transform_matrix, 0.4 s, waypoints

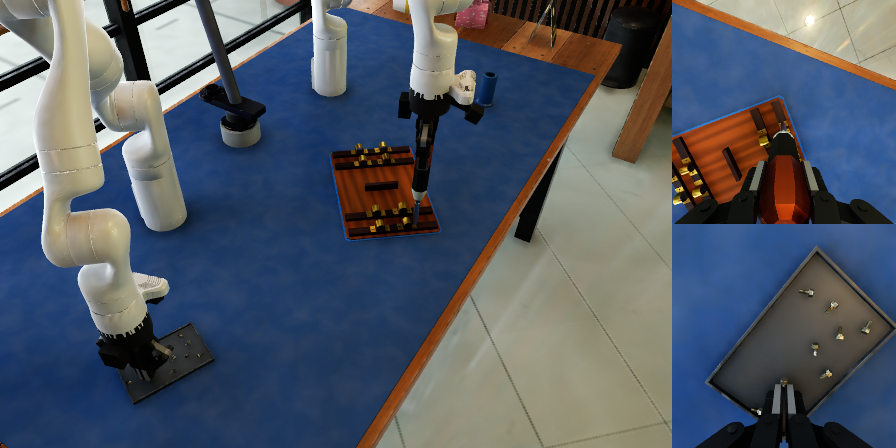R 329 -633 793, 0 0 -100, 94 33 0, 2. L 539 -59 966, 3 0 -100, 34 -94 1, 30. Camera 875 -877 1617, -40 60 -70, 83 55 0
right matrix: -0.331 0.944 0.002 0.329 0.944 0.331 -0.004 -0.633 -0.005 0.000 -1.000 0.793; gripper: 0.002
left matrix: 0.939 0.343 0.030 0.539 0.343 -0.939 -0.003 -0.059 0.027 0.013 -1.000 0.966; gripper: 0.030

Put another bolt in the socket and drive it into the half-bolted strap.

right matrix: -0.331 0.944 0.004 0.330 0.944 0.331 -0.006 -0.632 -0.007 0.001 -1.000 0.804; gripper: 0.001
left matrix: 0.939 0.343 0.030 0.539 0.343 -0.939 -0.003 -0.059 0.027 0.013 -1.000 0.967; gripper: 0.000
